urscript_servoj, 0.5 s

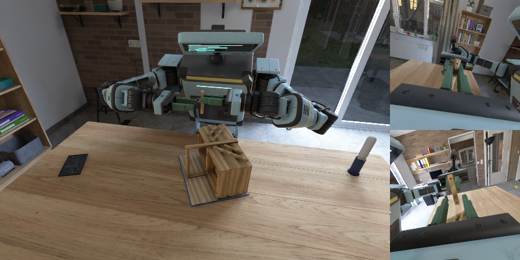R joints 112 48 -71 107 -22 35 115, 499 -38 1140, 0 100 0, 100 0 1, 34. L joints 107 41 -59 105 140 -37 -49, 499 8 1167, 0 -100 0, -100 0 -1, 12. Torso joints 363. Base. Camera 1154 114 1468, -82 -18 -54, -21 98 0
servoj([1.9513, 0.8415, -1.2386, 1.8644, -0.3920, 0.6143, 2.0016]) # right
rq_move(177) # right
servoj([1.8605, 0.7099, -1.0345, 1.8407, 2.4459, -0.6389, -0.8541]) # left
rq_move(228) # left
set_torso([0.363])
set_base([0.000, 0.000, 0.0000])

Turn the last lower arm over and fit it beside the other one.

servoj([1.9478, 0.8550, -1.2335, 1.8683, -0.3881, 0.6223, 1.9998]) # right
servoj([1.8688, 0.7159, -1.0408, 1.8416, 2.4427, -0.6456, -0.8441]) # left
rq_move(236) # left
